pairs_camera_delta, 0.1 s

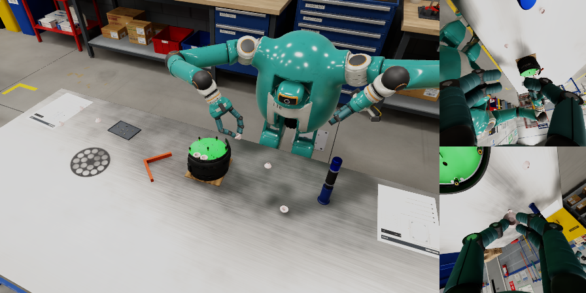R 62 -57 1197, 54 79 30, 80 -59 10, 10, tips 0 -15 146, 12 13 147, -12 12 148. L 398 -92 1078, -51 47 72, -63 36 -68, 33, tips 0 25 129, 12 -25 130, -12 -24 130. Base. Camera 1007, -1 -74 -67

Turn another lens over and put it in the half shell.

R: position x=-32 y=+20 z=+14 rotation rx=-0.6 ry=-17.8 rz=+4.8 grip=-10 thumb thumb_x=+0 thumb_y=+6 thumb_z=-2 index index_x=+0 index_y=-4 index_z=-1 middle middle_x=+0 middle_y=-7 middle_z=-2 | L: position x=+47 y=+23 z=+0 rotation rx=-7.0 ry=+10.8 rz=-11.1 grip=-1 thumb thumb_x=+0 thumb_y=+0 thumb_z=+0 index index_x=+0 index_y=+0 index_z=+0 middle middle_x=+0 middle_y=-1 middle_z=+0 | base forward=+0 left=+0 turn_left=+0.0
